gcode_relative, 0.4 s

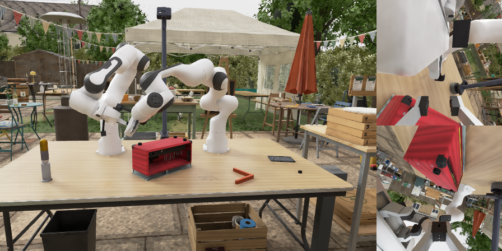R 417 -231 1026, -5 89 -46, -91 -23 -35, 1. L 456 -185 1045, -79 -41 -46, -60 34 73, 31. Camera 1767 -81 1281, -97 14 -19, 13 99 2

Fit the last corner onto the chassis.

T1 G91 G1 X0.0 Y0.2 Z0.0 A0.0 B0.0 C0.0 S0.5
T2 G91 G1 X-4.1 Y-1.6 Z-3.0
